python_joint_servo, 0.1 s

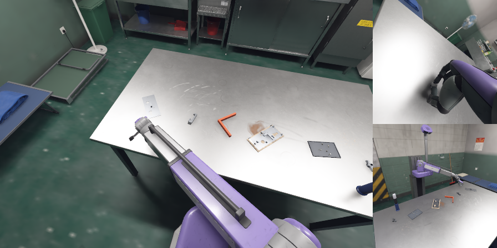R joints -55 71 196 -17 -35 9, 499 603 3, 13 -11 -99, 60 80 0, 0, tips 18 34 104, 19 59 105, 7 34 79, -8 29 71, -17 31 63. Torso joints 685. Base. Head 17 55. Camera 24 194 894, 55 17 -82, 29 -96 0
arm.servo_j([-0.965, 1.238, 0.196, -0.297, -0.602, 0.165])
arm.gripper.move(0.000)
arm.move_thumb(0.018, 0.034, 0.104)
arm.move_index(0.019, 0.059, 0.105)
arm.move_middle(0.007, 0.034, 0.079)
arm.move_ring(-0.008, 0.029, 0.071)
arm.move_little(-0.017, 0.031, 0.063)
torso.move(0.685)
base.move(0.000, 0.000, 0.000)
head.move(0.297, 0.960)

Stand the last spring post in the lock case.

arm.servo_j([-1.021, 1.232, 0.200, -0.593, -0.652, 0.338])
arm.move_thumb(0.018, 0.035, 0.103)
arm.move_index(0.020, 0.056, 0.103)
arm.move_ring(-0.008, 0.030, 0.070)
arm.move_little(-0.016, 0.031, 0.064)
